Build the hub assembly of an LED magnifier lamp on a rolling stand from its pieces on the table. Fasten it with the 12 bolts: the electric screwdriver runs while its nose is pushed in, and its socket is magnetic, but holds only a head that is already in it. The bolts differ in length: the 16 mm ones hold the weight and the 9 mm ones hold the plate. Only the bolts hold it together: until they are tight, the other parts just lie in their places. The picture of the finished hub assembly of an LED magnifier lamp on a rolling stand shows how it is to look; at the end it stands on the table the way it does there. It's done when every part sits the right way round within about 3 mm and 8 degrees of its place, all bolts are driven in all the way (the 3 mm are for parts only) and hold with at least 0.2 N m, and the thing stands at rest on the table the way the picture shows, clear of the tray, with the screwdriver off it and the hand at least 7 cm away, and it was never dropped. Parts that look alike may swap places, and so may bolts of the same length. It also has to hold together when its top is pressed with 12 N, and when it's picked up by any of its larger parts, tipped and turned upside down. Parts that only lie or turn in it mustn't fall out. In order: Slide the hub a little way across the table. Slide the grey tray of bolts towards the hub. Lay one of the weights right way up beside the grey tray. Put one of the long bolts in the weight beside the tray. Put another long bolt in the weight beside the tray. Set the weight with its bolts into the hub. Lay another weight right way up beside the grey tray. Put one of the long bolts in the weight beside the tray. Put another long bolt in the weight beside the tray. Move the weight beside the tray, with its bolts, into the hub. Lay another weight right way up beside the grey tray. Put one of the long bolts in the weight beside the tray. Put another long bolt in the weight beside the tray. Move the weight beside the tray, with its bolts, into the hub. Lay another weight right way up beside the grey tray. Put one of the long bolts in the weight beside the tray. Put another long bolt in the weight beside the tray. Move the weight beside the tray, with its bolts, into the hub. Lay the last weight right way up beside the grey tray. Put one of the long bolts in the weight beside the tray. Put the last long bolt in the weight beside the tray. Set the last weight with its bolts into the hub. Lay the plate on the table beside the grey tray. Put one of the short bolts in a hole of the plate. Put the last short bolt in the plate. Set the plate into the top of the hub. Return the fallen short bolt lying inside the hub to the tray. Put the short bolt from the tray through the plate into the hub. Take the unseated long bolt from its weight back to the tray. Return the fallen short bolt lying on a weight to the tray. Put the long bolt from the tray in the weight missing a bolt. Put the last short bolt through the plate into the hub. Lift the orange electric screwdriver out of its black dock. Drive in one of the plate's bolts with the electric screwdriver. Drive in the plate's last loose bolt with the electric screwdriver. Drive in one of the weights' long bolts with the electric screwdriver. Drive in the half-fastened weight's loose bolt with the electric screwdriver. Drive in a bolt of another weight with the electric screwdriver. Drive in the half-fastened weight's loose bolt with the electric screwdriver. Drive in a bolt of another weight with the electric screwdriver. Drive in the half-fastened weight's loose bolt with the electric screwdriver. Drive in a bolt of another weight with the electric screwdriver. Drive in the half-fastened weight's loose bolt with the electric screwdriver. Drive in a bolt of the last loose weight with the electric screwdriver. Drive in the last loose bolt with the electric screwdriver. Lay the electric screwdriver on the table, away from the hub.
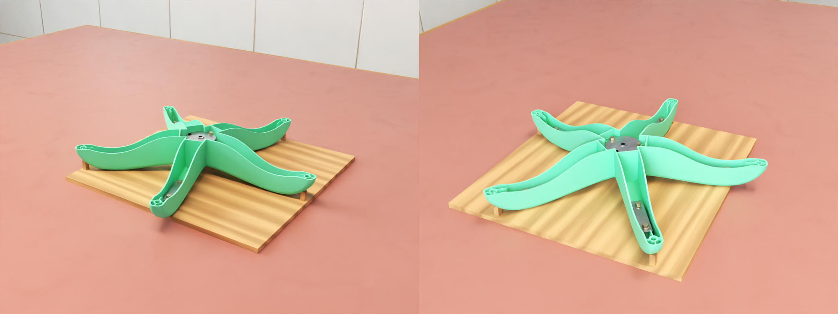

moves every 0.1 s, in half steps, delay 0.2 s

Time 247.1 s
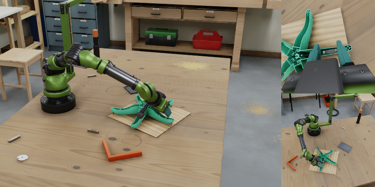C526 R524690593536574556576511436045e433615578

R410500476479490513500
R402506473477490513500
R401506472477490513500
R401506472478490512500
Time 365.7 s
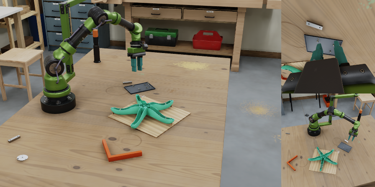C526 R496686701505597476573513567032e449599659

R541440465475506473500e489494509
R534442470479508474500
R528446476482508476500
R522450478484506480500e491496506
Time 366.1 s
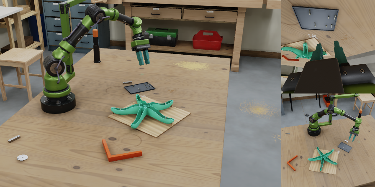C526 R507671691525585454579510560032e445597662

R518456481488506482500
R516464484489506483500
R511470491492504487500
R507478493494504491500e500500500
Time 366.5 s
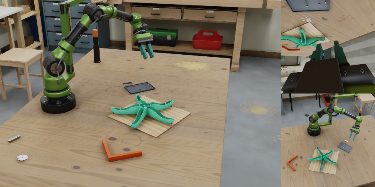C526 R511662687533576445583504556032e443596662

R506486494
R502496497498502499500
R500498500498500499500
hold
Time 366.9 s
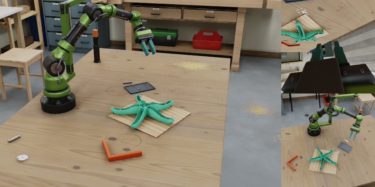C526 R513656685537571440585500553032e442596663

hold
hold
R500502500
R500514500
R500534500
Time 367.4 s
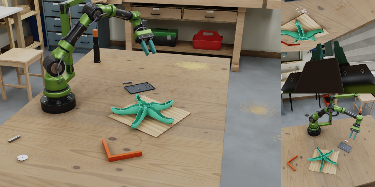C526 R513656685538571440585500553032e442595663

R500554500
R500570500
R500580500
R499584502
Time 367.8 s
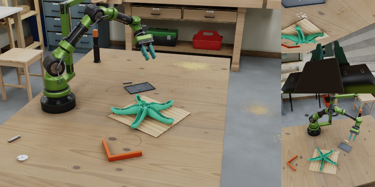C526 R513667685537571440585501553032e445599664

R499582502
R500578500
R500568500
R500554500
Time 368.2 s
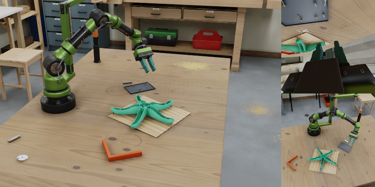C526 R513683685537571440585500553032e449604666

R500532500
R500514500
hold
hold
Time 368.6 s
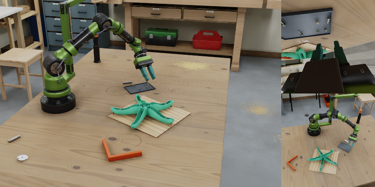C526 R513693685537571440585500553032e453609668

Re482492519
hold
hold
hold
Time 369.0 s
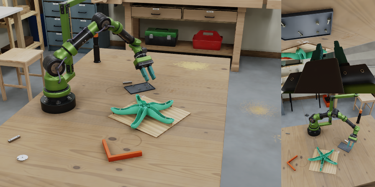C526 R513693685538571440585500553032e450609670

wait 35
R500502500501502498479
R498508499504504493500
R498516499506504492500
R498518499507502490500
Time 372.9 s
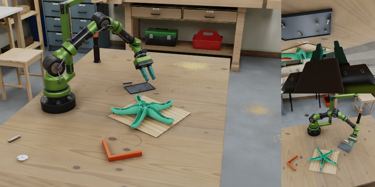C526 R513694685538571440585498552032e451609670

R498518499505502489500
R500516500505500489500
R499516502504500493500
R500512500
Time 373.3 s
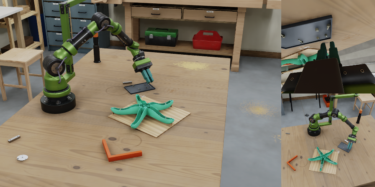C526 R513698685543570443586489551011e451609670

R500512500
R500510500
R500508500
R500508500
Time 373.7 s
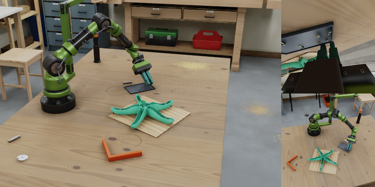C526 R513701685543570444586488550011e451610670

R500508500
R500508500
hold
hold
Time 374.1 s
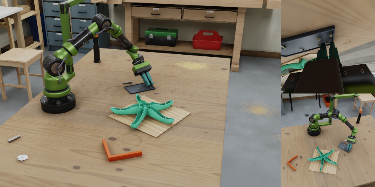C526 R513702685543570444586487550011e452611671

R500502500500500500489
hold
hold
hold
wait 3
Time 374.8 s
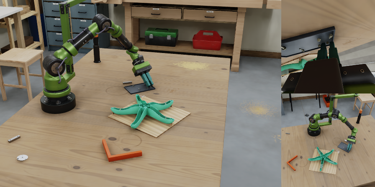C526 R513702685544570444585487550006e452611671

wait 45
R498488499
R498466499502500501500
R493458503508500506500
R486470507518504512500
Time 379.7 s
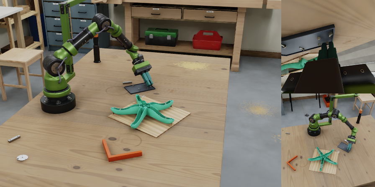C526 R513699685544570444585487550006e451609670

R479486510527504518500
R476500511531504518500
R475506512531504518500
R475506512531504518500
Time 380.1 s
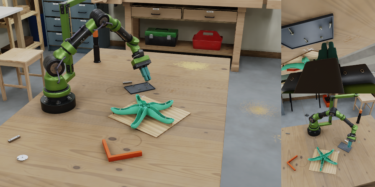C526 R508695687533584457588488546006e450602661

R477504513531504518500
R475506512531504518500
R475506512531504518500
R477504513531506518500
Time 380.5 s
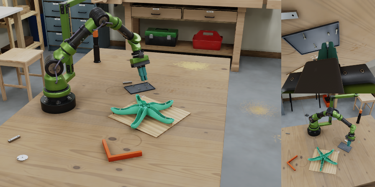C526 R503697690520595477591491541006e451599651

R476502515532506517500
R476502515532504517500
R477502513533504515500
R477502513533504515500
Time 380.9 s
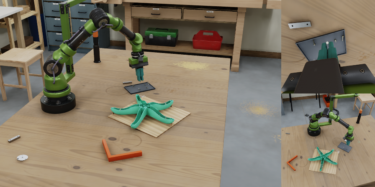C526 R498697693508600498593493536006e452598644

R477500513533504515500
R476500515533504515500
R476500515533504515500
R477500513533504515500
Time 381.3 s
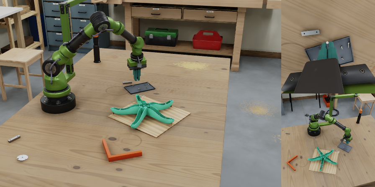C526 R493697696497597523595496531006e454600632

R479498513534504513500
R478498514533504512500
R481498511528504512500
R486498507523502508500
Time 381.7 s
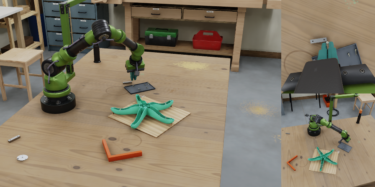C526 R488697699488588547596498528006e456606618

R491498506514502504500
hold
hold
hold
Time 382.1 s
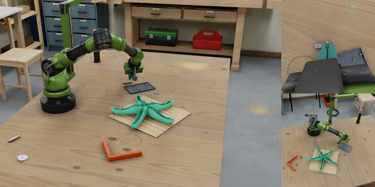C526 R485696701485579559597499525006e458612609

Re493474524
hold
hold
hold
hold
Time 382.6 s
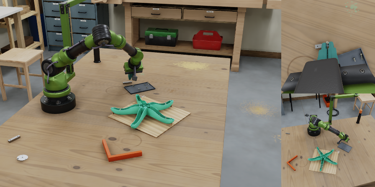C526 R485696701485580559597499525006e457609612

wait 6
R500510500
R500524500
R500526500
R500518500
R501510498
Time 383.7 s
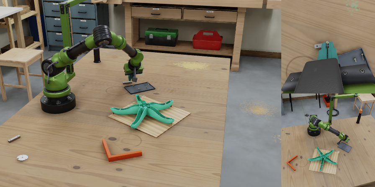C526 R485699701485580559597500525006e458610612

R501508498
R500506500
hold
hold
